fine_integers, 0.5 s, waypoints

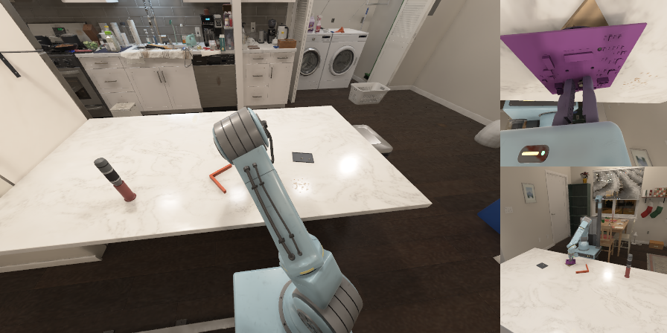R 524 50 802, -20 -25 -95, 64 -77 7, 13. Base. Camera 21 175 1398, 71 -8 -70, -12 -99 0
52363,4988,80158,27691,9836,-4145,1304,0,0,0

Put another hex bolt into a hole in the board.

52389,4844,82076,27694,9838,-4097,1316,0,-53,0
